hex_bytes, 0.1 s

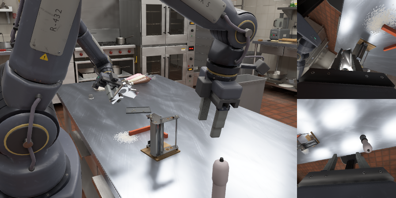R 140 235 564, -10 98 19, 22 21 -95, 60. L -149 331 1083, 32 56 -77, 70 41 59, 32. Base. Camera 529, 0 30 96, 100 0 0

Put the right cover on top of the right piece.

7F872880B8C27C383374E7477B38A8859735802CB3800800800
